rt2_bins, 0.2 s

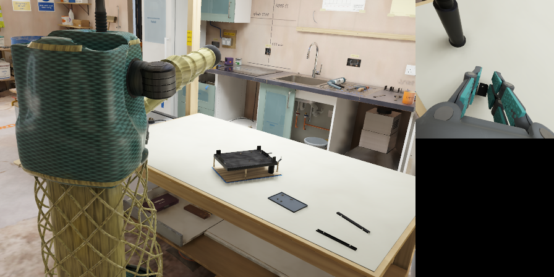R 617 98 60, 53 11 -84, 19 -98 0, 24. Base. Camera -1231 -755 800, 91 23 -34, 26 -96 4

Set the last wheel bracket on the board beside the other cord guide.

0 141 138 130 136 88 127 202 128 128 128
